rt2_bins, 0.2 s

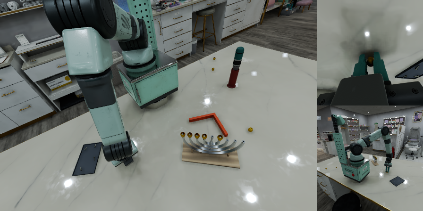R 273 -290 779, -40 -2 -92, 5 -100 0, 17. Camera 637 -253 1330, -67 29 -68, 51 84 -15

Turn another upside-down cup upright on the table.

0 128 128 128 128 128 128 181
